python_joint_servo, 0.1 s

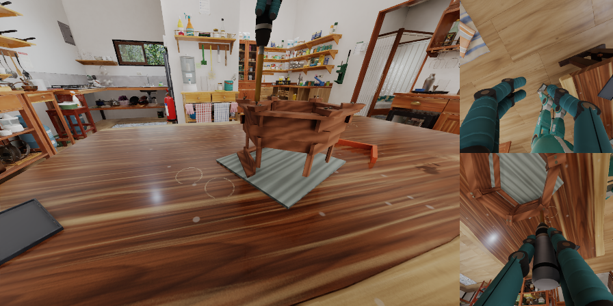R joints -28 109 81 113 -65 97 91, 376 -359 355, 21 9 -97, -63 78 -6, 18, tips 0 -7 154, 12 27 158, -12 29 158. L joints 55 105 -19 88 105 -104 133, 419 524 291, 0 0 -100, 55 -83 0, 33, tips 0 26 146, 12 -24 147, -12 -24 146. Torso joints 425. Base. Head -44 25. Camera 168 -64 231, 65 -63 -42, -69 -72 0
right.servo_j([-0.492, 1.895, 1.417, 1.979, -1.127, 1.688, 1.580])
right.gripper.move(0.018)
right.move_thumb(0.000, -0.007, 0.154)
right.move_index(0.012, 0.027, 0.158)
right.move_middle(-0.012, 0.029, 0.158)
left.servo_j([0.962, 1.835, -0.325, 1.543, 1.825, -1.823, 2.328])
left.gripper.move(0.033)
left.move_thumb(0.000, 0.026, 0.146)
left.move_index(0.012, -0.024, 0.147)
left.move_middle(-0.012, -0.024, 0.146)
torso.move(0.425)
base.move(0.000, 0.000, 0.000)
head.move(-0.767, 0.435)

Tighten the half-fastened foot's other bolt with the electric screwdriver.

right.servo_j([-0.497, 1.889, 1.407, 1.988, -1.133, 1.675, 1.578])
right.gripper.move(0.004)
right.move_thumb(0.003, 0.059, 0.104)
right.move_index(0.009, -0.027, 0.139)
right.move_middle(-0.014, -0.028, 0.138)
left.servo_j([0.964, 1.834, -0.325, 1.543, 1.824, -1.825, 2.329])
